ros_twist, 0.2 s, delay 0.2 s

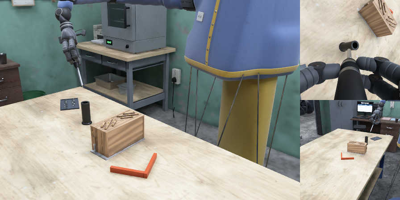R 705 -259 253, -5 58 -81, 41 75 52, 18, tips 0 -25 159, 15 18 160, -15 14 160. Base. Camera 939 1100 593, -39 -85 -37, -91 41 0

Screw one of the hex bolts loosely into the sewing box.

twist: {linear: {x: -0.031, y: 0.234, z: 0.022}, angular: {x: -0.35, y: -0.03, z: 0.04}}
gripper: {position: 0.003}
thumb: {thumb_x: 0.000, thumb_y: 0.000, thumb_z: 0.000}
index: {index_x: 0.000, index_y: 0.000, index_z: 0.000}
middle: {middle_x: 0.000, middle_y: 0.000, middle_z: 0.000}
cmd_vel: {linear: {x: 0.000, y: 0.000}, angular: {z: 0.00}}
